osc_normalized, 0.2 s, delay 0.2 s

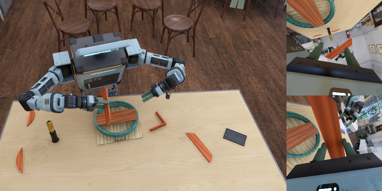R 484 -62 342, 0 91 -42, 36 39 85, 52. L 483 187 312, 0 -89 -45, 85 -24 47, 68. Base. Camera 1538 -233 1495, -65 26 -71, 34 94 3

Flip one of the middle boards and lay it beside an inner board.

[-0.023, 0.098, 0.051, 0.158, 0.136, -0.037, 0.25, 0.021, -0.205, 0.048, -0.199, -0.095, -0.027, -0.23, 0.000, 0.000, 0.000]
